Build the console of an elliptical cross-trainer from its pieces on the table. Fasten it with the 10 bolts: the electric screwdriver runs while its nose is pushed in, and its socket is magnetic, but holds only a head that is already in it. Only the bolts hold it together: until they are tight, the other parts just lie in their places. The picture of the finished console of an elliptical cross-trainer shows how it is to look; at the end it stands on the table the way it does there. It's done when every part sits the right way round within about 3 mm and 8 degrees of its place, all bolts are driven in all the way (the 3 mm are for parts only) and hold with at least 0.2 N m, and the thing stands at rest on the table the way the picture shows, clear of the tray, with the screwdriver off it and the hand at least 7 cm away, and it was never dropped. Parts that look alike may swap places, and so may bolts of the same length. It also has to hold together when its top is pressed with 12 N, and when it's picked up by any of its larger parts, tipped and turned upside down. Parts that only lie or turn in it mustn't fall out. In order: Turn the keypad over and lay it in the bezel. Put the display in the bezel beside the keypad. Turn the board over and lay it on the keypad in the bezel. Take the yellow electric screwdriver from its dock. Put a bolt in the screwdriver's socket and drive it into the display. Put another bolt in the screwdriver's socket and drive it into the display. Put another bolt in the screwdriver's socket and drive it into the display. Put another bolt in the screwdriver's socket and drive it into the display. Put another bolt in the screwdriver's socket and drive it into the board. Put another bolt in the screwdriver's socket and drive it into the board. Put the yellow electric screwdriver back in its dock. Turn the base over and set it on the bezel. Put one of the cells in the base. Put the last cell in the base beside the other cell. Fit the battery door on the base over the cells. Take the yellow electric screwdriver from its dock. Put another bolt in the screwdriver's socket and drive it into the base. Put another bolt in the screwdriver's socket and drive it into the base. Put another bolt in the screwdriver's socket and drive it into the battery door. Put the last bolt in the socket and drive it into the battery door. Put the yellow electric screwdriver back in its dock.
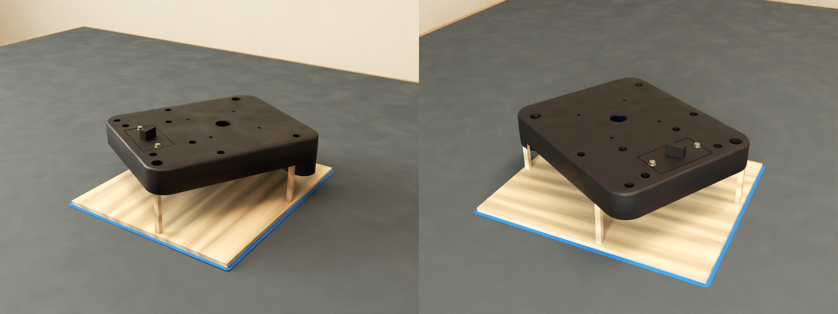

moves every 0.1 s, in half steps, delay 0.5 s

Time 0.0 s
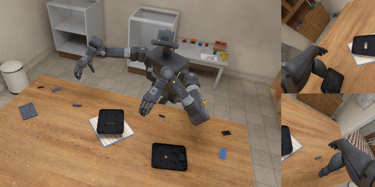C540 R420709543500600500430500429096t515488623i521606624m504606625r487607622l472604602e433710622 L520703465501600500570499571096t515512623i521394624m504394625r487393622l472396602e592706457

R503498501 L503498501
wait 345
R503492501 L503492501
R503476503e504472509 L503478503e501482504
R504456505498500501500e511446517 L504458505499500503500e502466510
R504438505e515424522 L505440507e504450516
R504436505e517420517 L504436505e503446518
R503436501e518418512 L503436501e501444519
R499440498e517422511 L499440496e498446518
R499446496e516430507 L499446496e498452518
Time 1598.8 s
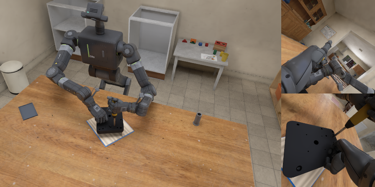C540 R449761487500600500586500449004t517533607i518561608m506543574r490540566l478539559e367716546 L461707484417489555552518583000t566405579i521466567m506470560r489474555l471457571e528745550

L500506500
hold
L498506501
L498506501
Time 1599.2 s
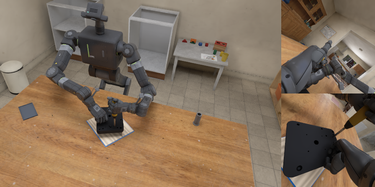C540 R449761487500600500586500449004t517533607i518561608m506543574r490540566l478539559e367716546 L461708484417489555553519583000t566405579i521466567m506470560r489474555l471457571e527745550

Ri499500500
hold
L500508500
hold
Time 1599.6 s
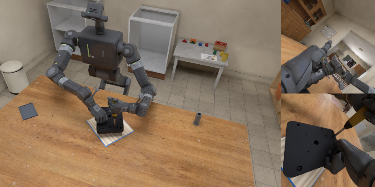C540 R449760487500600500586500449004t517533607i518561608m506543574r490540566l478539559e367716546 L461708484417490555553519583000t566405579i521466567m506470560r489474555l471457571e527745550

L498506501
hold
Ri500499500 L498506501
hold
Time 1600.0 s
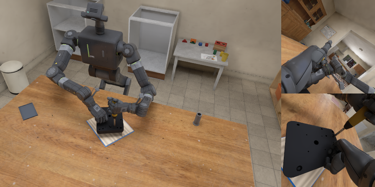C540 R449760487500600500586500449004t517533607i518561608m506543574r490540566l478539559e367716546 L461708484417490555553519583000t566405579i521466567m506470560r489474555l471457571e528745550

L500508500
hold
hold
L498506501
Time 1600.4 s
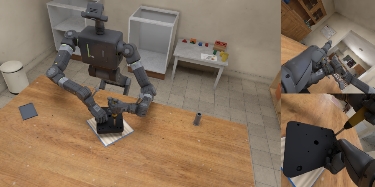C540 R449760487500600500586500449004t517533607i518561608m506543574r490540566l478539559e367716546 L461709484417490555553519583000t566405579i521466567m506470560r489474555l471457571e527745550

hold
Ri499500500
L498508501
hold
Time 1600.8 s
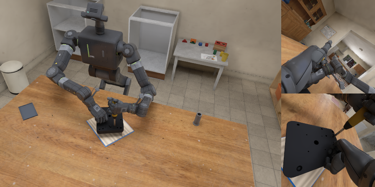C540 R449760487500600500586500449004t517533607i518560608m506543574r490540566l478539559e367716546 L461709484417490555553519583000t566405579i521466567m506470560r489474555l471457571e527745551

Ri499501500
hold
hold
hold
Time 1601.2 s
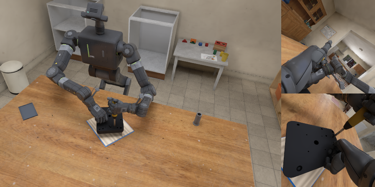C540 R449761487500600500586500449004t517533607i518560608m506543574r490540566l478539559e367716546 L461709484417490555553519583000t566405579i521466567m506470560r489474555l471457571e527745551

L500508500
hold
hold
hold
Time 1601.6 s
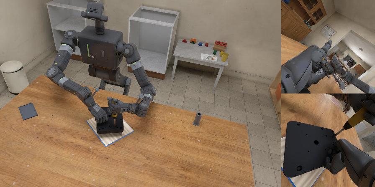C540 R449761487500600500586500449004t517533607i518561608m506543574r490540566l478539559e367716546 L461709485417490555553519583000t566405579i521466567m506470560r489474555l471457571e527745551

hold
hold
hold
hold
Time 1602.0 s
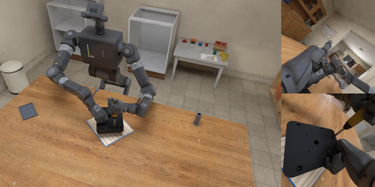C540 R449761487500600500586500449004t517533607i518561608m506543574r490540566l478539559e367716546 L461709485417490555553519583000t566405579i521466567m506470560r489474555l471457571e527745551

Ri500499500 L498508501
L498508501
hold
hold
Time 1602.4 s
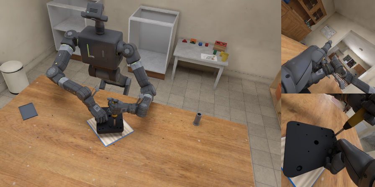C540 R449760487500600500586500449004t517533607i518561608m506543574r490540566l478539559e367716546 L461709484417490555552519583000t567405579i522466566m506470560r489473555l471456572e527745551

hold
Ri500501500
hold
hold
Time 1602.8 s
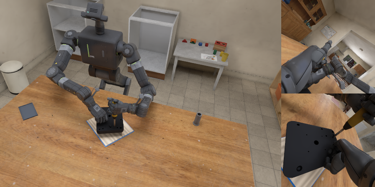C540 R449761487500600500586500449004t517533607i518560608m506543574r490540566l478539559e367716546 L461709485417490555552519583000t566405579i521466565m506470560r489473554l471457572e527745551

Le418544497
Re499492496
hold
hold
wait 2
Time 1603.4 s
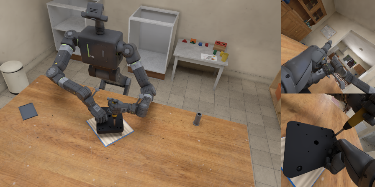C540 R449761487500600500586500449004t517533607i518561608m506543574r490540566l478539559e367716546 L461709485417490555553519583000t566405579i521466565m506470560r489473554l471457572e524747551

hold
hold
hold
hold
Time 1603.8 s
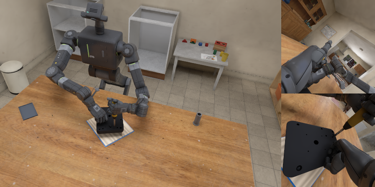C540 R449761487500600500586500449004t517533607i518561608m506543574r490540566l478539559e367715546 L461709484417490555552519583000t566405579i521466565m506470560r489473554l471457572e517750550

hold
hold
hold
hold
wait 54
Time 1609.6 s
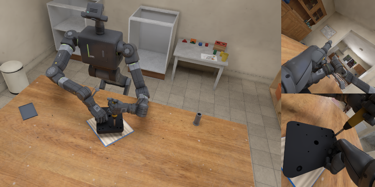C540 R449761487500600500586500449004t517533607i518561608m506543574r490540566l478539559e367715546 L461709484417490555553519583000t566405579i521466565m506470560r489473554l471457572e517750550

hold
hold
hold
hold
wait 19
